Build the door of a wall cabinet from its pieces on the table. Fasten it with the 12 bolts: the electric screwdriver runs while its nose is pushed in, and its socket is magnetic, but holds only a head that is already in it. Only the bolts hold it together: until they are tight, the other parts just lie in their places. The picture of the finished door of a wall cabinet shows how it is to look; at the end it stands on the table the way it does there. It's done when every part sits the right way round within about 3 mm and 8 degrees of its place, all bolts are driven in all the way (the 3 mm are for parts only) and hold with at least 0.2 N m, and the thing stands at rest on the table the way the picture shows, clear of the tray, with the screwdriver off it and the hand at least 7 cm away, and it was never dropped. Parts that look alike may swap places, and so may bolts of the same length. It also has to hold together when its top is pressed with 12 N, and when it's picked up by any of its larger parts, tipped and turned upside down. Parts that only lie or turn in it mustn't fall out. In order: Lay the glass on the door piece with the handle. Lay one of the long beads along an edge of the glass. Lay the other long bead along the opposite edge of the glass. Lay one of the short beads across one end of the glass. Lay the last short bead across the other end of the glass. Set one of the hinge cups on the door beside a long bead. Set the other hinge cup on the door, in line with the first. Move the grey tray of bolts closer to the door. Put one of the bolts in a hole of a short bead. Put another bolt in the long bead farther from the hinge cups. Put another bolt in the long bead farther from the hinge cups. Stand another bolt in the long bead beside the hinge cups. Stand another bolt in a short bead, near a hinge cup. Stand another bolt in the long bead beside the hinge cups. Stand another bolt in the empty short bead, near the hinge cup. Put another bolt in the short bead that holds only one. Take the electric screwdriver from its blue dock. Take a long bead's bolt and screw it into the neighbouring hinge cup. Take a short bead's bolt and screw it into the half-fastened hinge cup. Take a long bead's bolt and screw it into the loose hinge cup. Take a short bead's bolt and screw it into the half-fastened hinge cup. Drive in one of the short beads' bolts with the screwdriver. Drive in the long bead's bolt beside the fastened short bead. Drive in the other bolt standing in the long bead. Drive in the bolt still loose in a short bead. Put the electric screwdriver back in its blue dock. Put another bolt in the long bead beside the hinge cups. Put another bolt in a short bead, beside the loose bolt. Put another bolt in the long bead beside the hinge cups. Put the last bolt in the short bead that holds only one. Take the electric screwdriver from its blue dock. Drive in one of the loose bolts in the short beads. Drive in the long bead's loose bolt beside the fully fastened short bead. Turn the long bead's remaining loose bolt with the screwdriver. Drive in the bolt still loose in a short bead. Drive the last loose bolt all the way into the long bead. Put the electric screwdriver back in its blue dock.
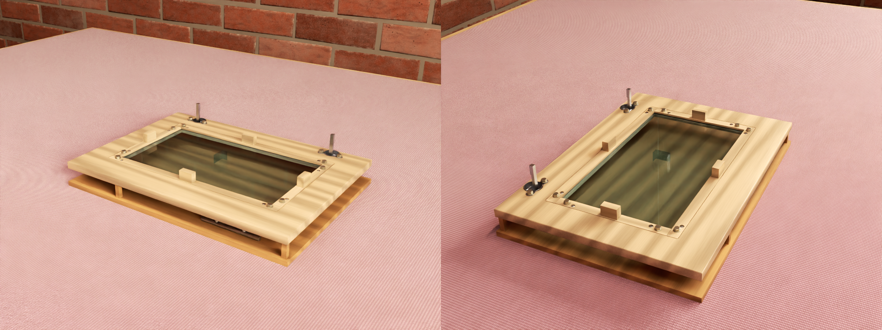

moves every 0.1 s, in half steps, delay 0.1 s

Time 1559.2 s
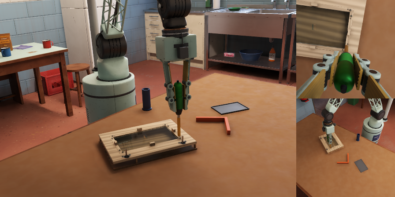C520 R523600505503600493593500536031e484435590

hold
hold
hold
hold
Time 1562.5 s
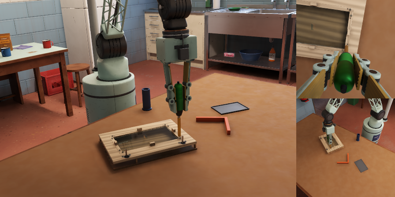C520 R524601505503600493593500536031e484436590

hold
hold
R498508501
hold
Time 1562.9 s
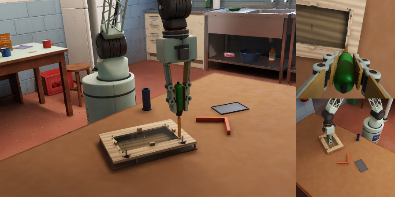C520 R524602505503600493593500536031e484436590

hold
R500508500
hold
hold
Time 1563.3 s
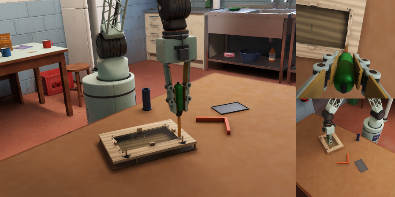C520 R524602505503600493593500536031e484436589

hold
R498508501
hold
R500506500
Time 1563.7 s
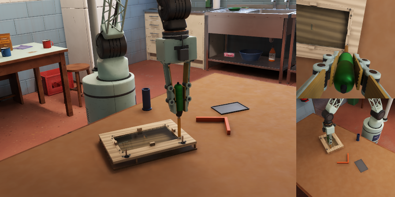C520 R523602505503600493593500536031e484436589

hold
R500508500
hold
R500508500
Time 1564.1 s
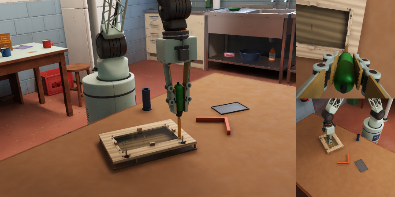C520 R524602505503600493593500536031e485436589

hold
hold
hold
hold
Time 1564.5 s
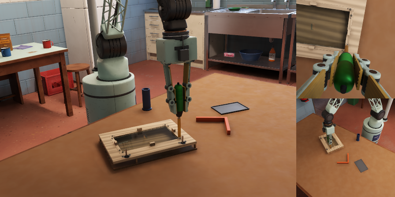C520 R524602505503600493593500537031e485436589

hold
hold
hold
hold
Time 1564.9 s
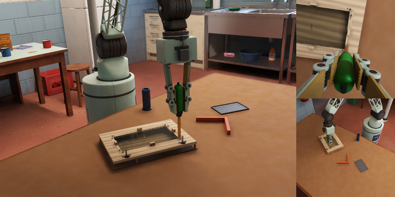C520 R524602505503600493593500536031e485436589

R500504500
R500498500
R500494500
R499496502
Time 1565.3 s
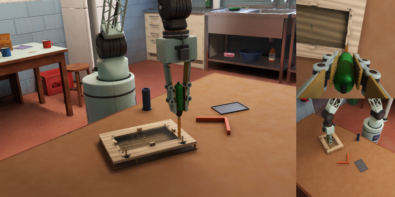C520 R524601505502600493593500536031e485436589

hold
R501498502
R502496499
hold
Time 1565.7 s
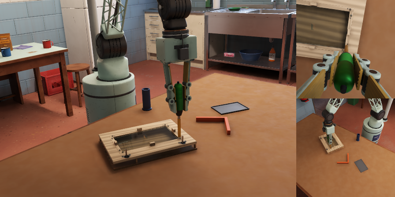C520 R524601505502600493593500536031e484435590

R499494498
R498492499
hold
hold
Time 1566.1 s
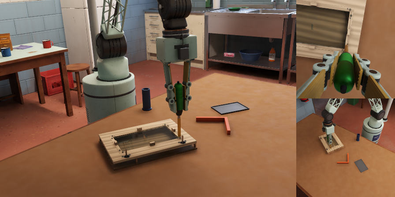C520 R523601505503600493593500536031e484436590

hold
hold
hold
hold
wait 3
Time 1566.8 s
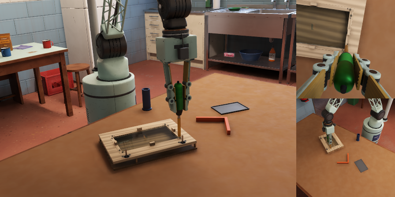C520 R523601505503600493593500536031e484436590

hold
R500500500
R499502502
hold
R499496504
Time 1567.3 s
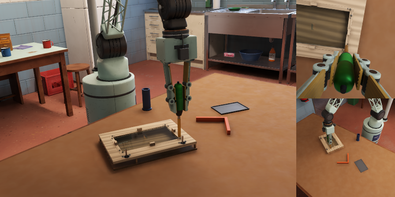C520 R523601505503600493593500536031e484436590

R501498502
R502496499
R501496498
R499494498
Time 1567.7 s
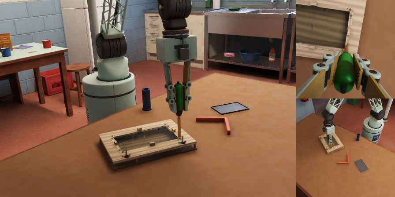C520 R524601505502600493593500536031e484436590

R498494499
R498492499
hold
hold
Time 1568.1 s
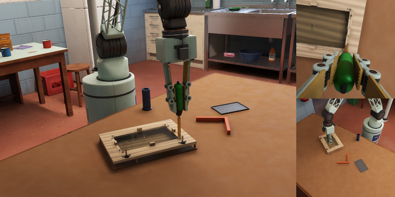C520 R523601505503600493593500536031e484435590

hold
hold
hold
hold
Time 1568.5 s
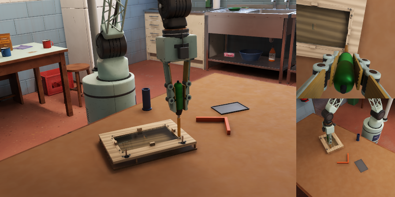C520 R523600505502600493593500536031e484435590

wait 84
R500496500
R500494500
R501484498502500499500
R504468491504500501500
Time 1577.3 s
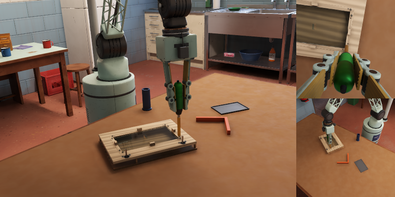C520 R524599505503600493593500536031e484435591

R504456478511500501500
R509458458521502500500
R511480445527502498500
R514514440529500498500
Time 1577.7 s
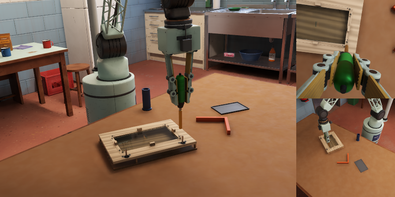C520 R525591499502600503594497535031e484437587

R513534450522500498500
R506536471512500499500
R500524492
hold
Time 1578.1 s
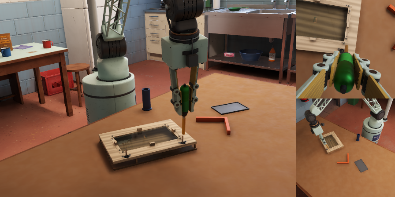C520 R527597490502598519593491534031e487451569

hold
hold
hold
hold
hold
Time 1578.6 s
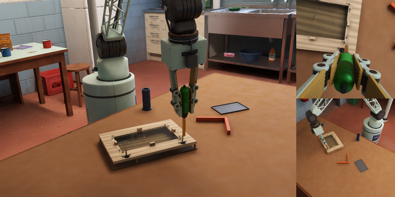C520 R527598491503598517593491535031e487450569

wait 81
R496500501
R491500505
R487502506
R485502506
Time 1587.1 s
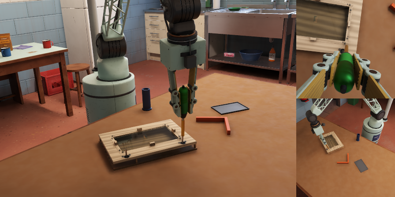C520 R525598491503598517593491535031e487450569

R488504503
R495502504
R499504502501500502500
R501504502
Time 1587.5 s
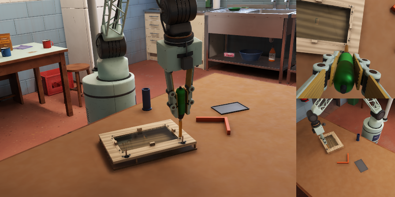C520 R524599492503598517593491535031e485449570

R500504500
R500504500
R501504502
hold
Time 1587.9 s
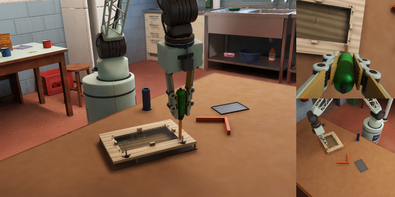C520 R524601492502598517593492535031e486450569

R499500502
hold
R500498500
hold
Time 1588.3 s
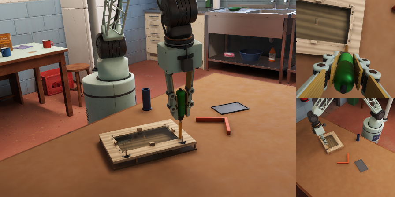C520 R524601493503599517593492535031e486450569

hold
hold
hold
R500500500
hold
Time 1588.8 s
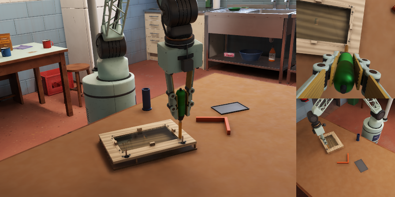C520 R524601493502598517593492535031e486450569

R499500498
R499502496
hold
R500500500
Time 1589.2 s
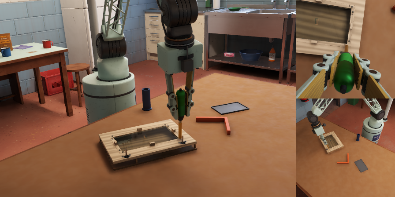C520 R524601492502598517593492535031e486450569

R499500504
R500500506
hold
R501500502
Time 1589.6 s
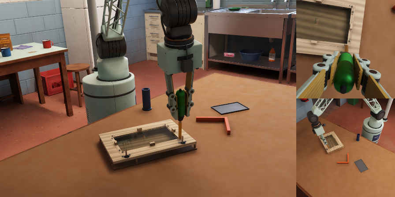C520 R523602493503599517593491534031e486450569

hold
hold
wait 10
R501500504496500499500
R501498510492500500500
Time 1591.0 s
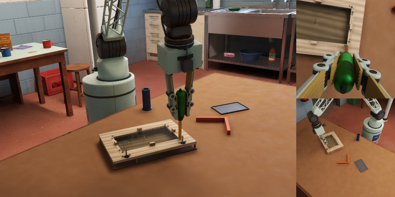C520 R524602493502599517593492535031e486449570

R499496517485500500500
R498496523481500499500
R499496525479500500500
R502498527480500502500
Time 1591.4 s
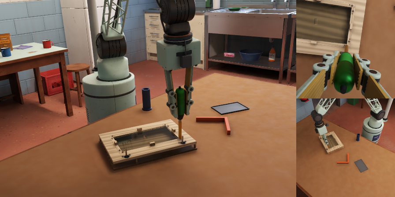C520 R523601496503600507593494535031e485444577

R502500522486500502500
R503500518492500502500
R501500512498500501500
hold
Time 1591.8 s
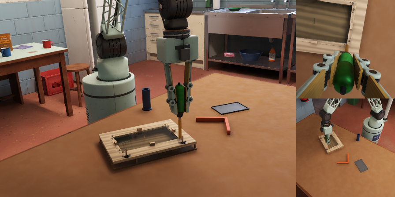C520 R524601501502600492594501535031e485437588

hold
R500502500
hold
hold
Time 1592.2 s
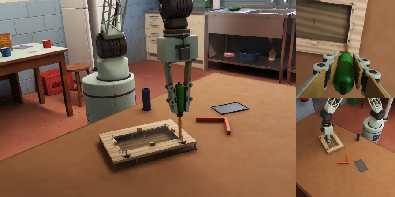C520 R524600501503600492594500535031e485437588

hold
hold
hold
hold
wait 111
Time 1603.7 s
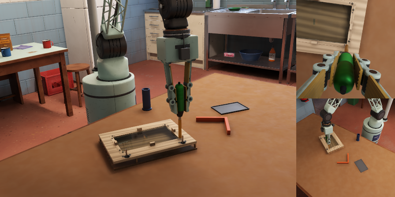C520 R524600501502600492594500535031e485437588

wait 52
R500504500
hold
hold
R501504502
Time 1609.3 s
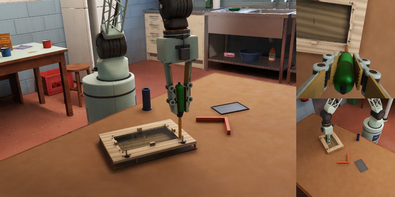C520 R524601501502600492594500535031e485437588

hold
hold
R500504500
hold
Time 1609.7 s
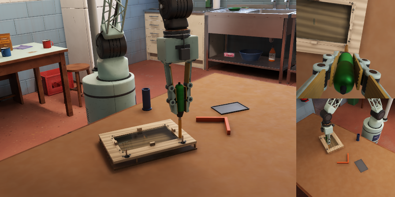C520 R524601501502600492594501535031e485437588

hold
hold
hold
hold
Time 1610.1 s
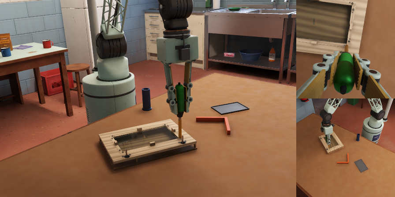C520 R524601501502600492594500535031e485437588

hold
hold
hold
hold
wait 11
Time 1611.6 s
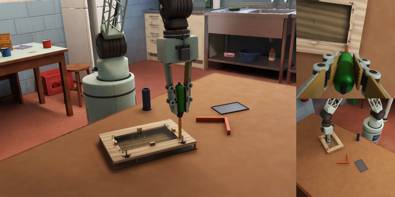C520 R524601501502600492594500535031e485437588

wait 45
R500506500
hold
R502506499
R502506499
hold
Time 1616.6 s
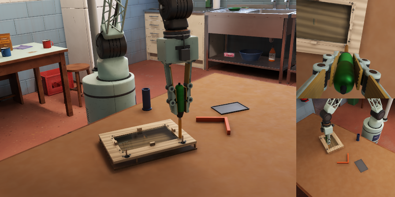C520 R524601501502600493594501535031e485437587

R500506500
R500508500
hold
R502506499
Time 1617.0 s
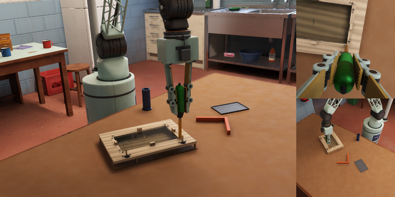C520 R524602501502600493593501535031e485438587

hold
hold
hold
hold
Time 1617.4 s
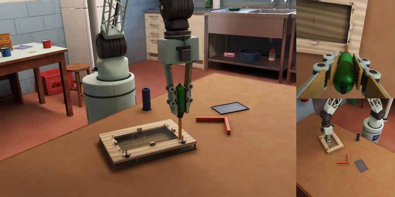C520 R524602501502600493593501535031e485438587

hold
R502506499
hold
hold
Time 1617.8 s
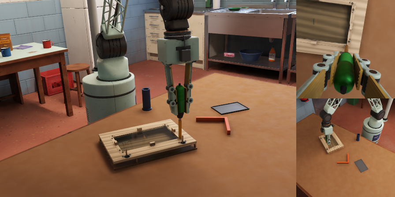C520 R524602501502600493593501535031e485438587

R500506500
R500506500499500498500
hold
hold
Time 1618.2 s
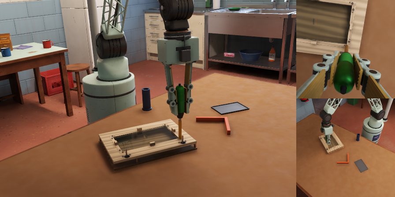C520 R524602501502600493593501536031e485438587

hold
hold
hold
hold
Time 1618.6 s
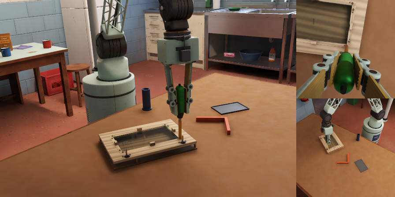C520 R524602501502600493593501536031e485438587

hold
hold
hold
hold
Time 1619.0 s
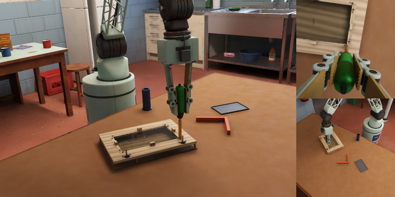C520 R524602501502600493593501536031e485438587

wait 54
R500506500
hold
R500506500
hold
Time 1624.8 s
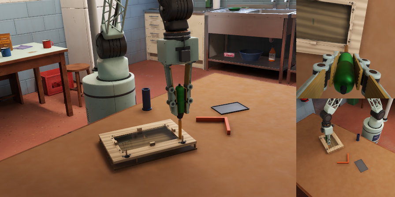C520 R524602501502600493593500536031e485437587

R501508498
hold
hold
R500506500
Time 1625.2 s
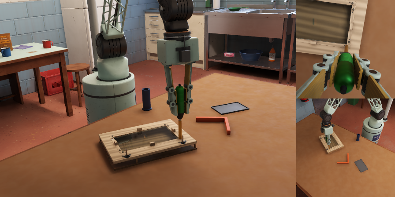C520 R524602501502600493593500536031e485438586

hold
hold
hold
hold
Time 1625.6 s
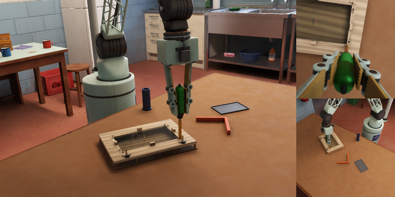C520 R524602501502600493593500536031e485438587

hold
hold
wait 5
R499506498
hold
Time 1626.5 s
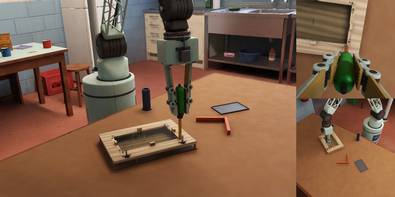C520 R524602501502600493593500536031e485438587

hold
hold
hold
hold
